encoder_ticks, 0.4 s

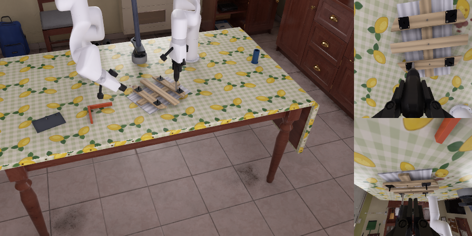R joints -7 8 5 132 47 66 43, 446 -197 890, -19 68 -71, -96 -28 0, 2. L joints 19 -7 11 132 4 53 -44, 427 113 951, 2 -4 -100, -95 -31 -1, 31. Camera 1942 -414 1961, -72 25 -65, 31 95 3
1972,2134,2106,3544,2578,2803,2539,2,2263,1964,2170,3547,2088,2655,1544,31

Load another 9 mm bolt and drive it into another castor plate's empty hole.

1972,2135,2106,3544,2578,2803,2539,0,2263,1965,2171,3557,2088,2642,1544,0
